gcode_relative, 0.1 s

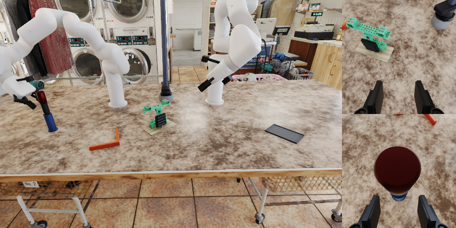R 377 -645 162, 8 66 -75, 99 -12 0, 54. L 385 207 231, -36 -61 -71, -86 50 0, 45. Camera 1271 55 525, -89 -2 -45, 0 100 -3

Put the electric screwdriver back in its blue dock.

T1 G91 G1 X-0.5 Y-5.0 Z5.5
